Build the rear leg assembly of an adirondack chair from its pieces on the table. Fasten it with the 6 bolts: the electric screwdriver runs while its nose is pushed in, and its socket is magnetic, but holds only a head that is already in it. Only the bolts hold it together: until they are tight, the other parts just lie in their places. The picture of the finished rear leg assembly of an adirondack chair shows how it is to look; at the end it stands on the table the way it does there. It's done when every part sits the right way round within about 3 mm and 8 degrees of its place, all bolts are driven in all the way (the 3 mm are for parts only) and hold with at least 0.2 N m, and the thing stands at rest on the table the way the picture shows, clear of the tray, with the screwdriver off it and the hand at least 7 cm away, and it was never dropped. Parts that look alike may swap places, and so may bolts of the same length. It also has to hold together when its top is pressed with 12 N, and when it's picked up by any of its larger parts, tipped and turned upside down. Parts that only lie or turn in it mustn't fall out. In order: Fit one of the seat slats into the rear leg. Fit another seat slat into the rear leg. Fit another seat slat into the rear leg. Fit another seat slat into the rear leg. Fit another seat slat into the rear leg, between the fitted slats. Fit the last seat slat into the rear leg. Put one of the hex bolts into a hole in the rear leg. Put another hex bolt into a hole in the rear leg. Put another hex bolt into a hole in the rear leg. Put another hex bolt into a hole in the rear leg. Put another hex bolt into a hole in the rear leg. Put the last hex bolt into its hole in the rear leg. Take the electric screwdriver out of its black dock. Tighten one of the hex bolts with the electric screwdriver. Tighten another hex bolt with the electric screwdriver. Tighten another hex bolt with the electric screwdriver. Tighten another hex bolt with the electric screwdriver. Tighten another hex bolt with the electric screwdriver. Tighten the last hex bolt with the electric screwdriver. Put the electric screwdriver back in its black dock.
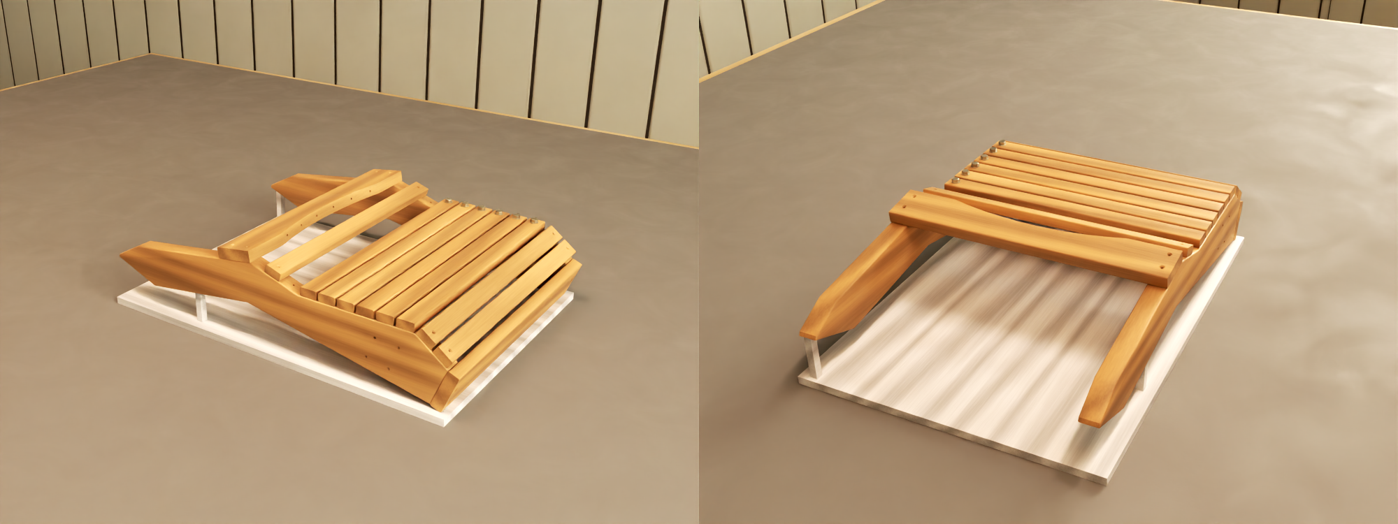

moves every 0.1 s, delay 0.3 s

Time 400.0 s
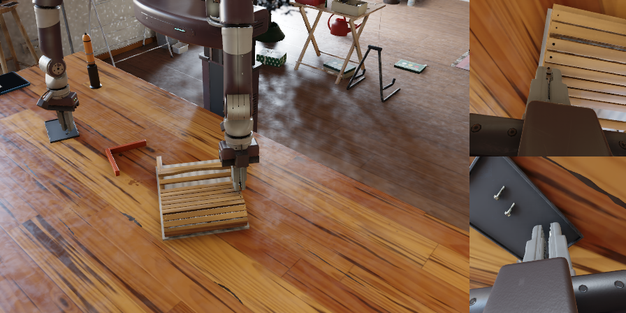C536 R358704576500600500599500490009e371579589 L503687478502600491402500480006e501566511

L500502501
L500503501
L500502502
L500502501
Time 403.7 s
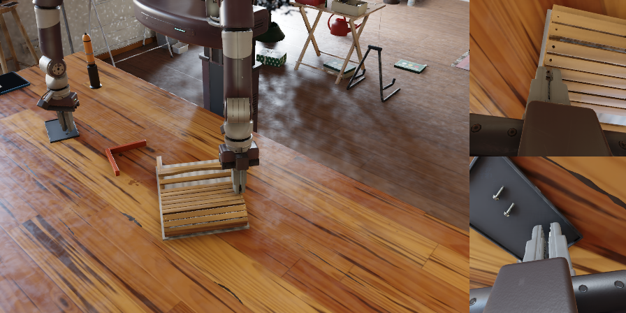C536 R358705576500600500600500490009e371580589 L504689478502600491402500480006e501568511

hold
hold
hold
R500501501500500500491 L500498501501500500514
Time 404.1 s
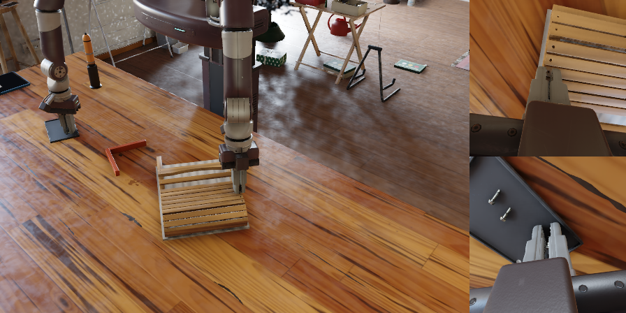C536 R358706576500600500600500491009e371582589 L504689478502600491402500480006e501568511

L500498501501500500507
L500498501500500500500
hold
hold
hold
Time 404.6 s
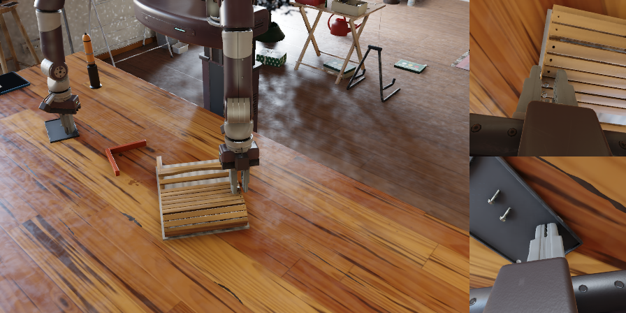C536 R358706576500600500600500491002e371582589 L504689478502600492402500480013e501568511

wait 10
R501498500499499500500 L498496502500501500500
R502490497498497498500 L494489504501504501500
R506482492496493496500 L487485508503508502500
R512481485492488493500 L478487514506515503500
R517482479489484490500 L471490517507520504500
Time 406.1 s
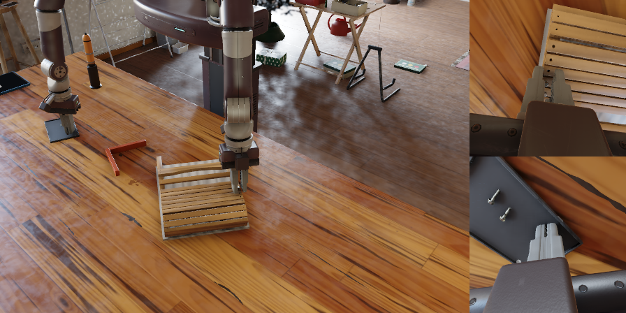C536 R359706576500600499600500492002e371580589 L503688478501600492402500481013e500566511

R522479471485479488500 L464491519508524505500
R528474464480475487500 L457490522508529507500
R531471459476473487500 L453489524507531510500
R531469456474473488500 L451488526506532511500
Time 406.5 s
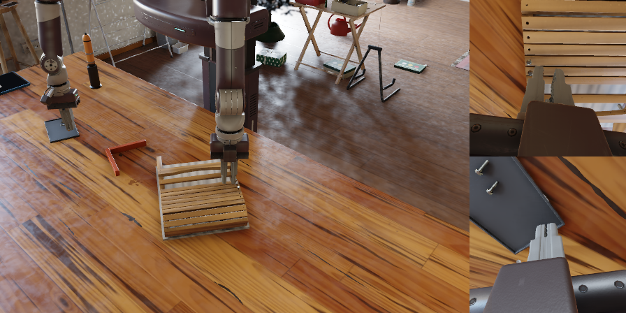C536 R364698568511599489599490512002e374575591 L493683483496600501400496505013e494562512

R529468458473475490500 L449488527504532512500
R527470462472477492500 L449489526502532513500
R525477469476482494500 L449490526501532515500
R521489477484489496500 L450491527501531515500
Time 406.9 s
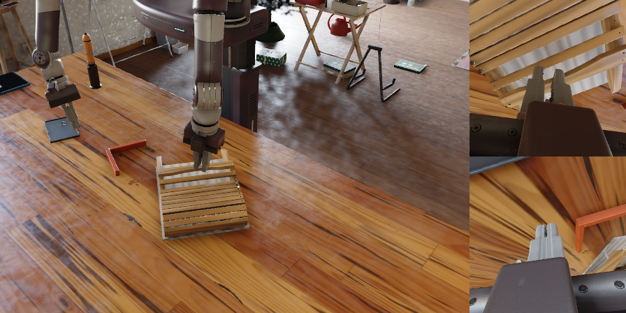C536 R378684548538585464581488557002e377573592 L470678494486598515417480552013e484559515

R516498485491494497500 L450490527500531515500
R510502493 L449489527500531516500
R504502498 L449488526500530517500
R501500501499500500500 L450487526500529517500
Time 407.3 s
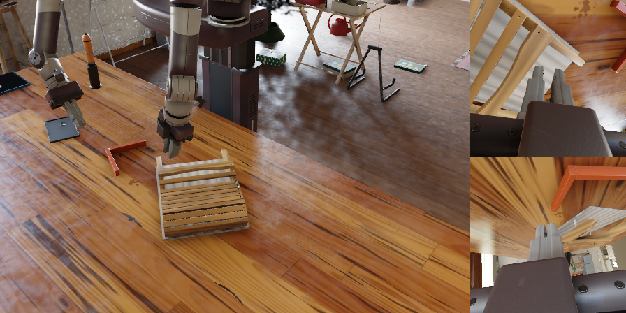C536 R387679537551572453568500573002e379577590 L449675505476594525455466583013e473558520

R501499501 L452486526499528518500
L451487527498528519500
L451488526496527521500
R500499501 L453487525494526524500
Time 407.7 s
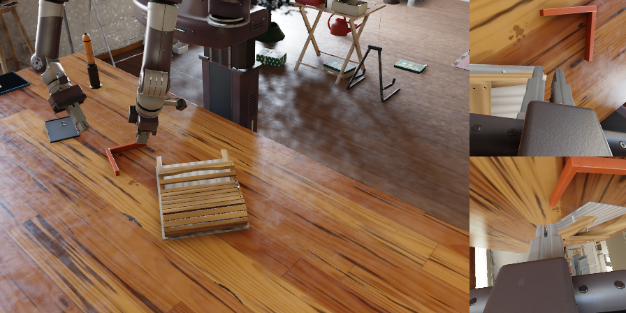C536 R388679536551571452568501573002e380578590 L430670514469588535496462592013e464559525

L454489524493525525504
L455491523491524526500
L461500522492519522497
L468511519494512516500
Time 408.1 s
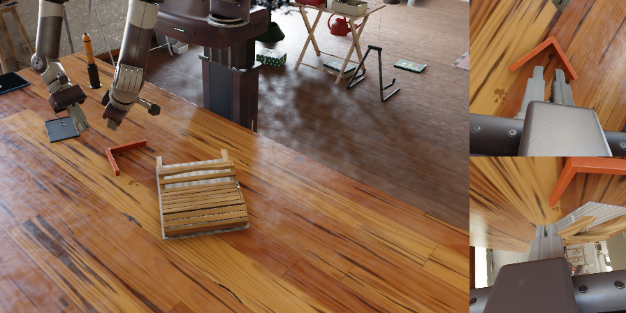C536 R388679536551571452568501573002e380578590 L409665525459580544543475587015e456562531

L479516514497506509500
L489514509
L496509505
L499504503499499501500
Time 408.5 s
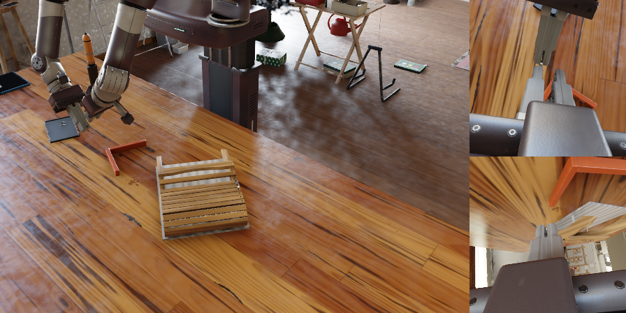C536 R388679536551571452568501573002e380578590 L393667533449572547567498574014e450570535

hold
hold
hold
hold
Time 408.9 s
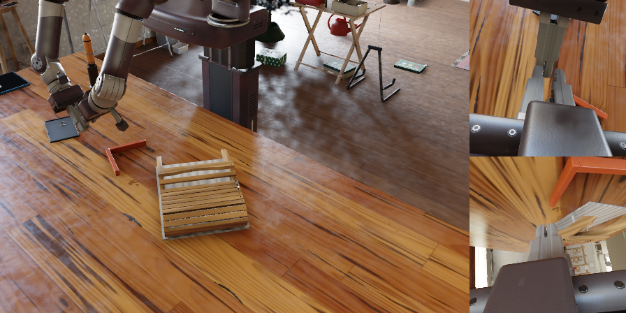C536 R388679536551571452568500573002e380578590 L391671535448571547567500574014e450572535

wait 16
L498501501
L495504501
L494506503
L496506504
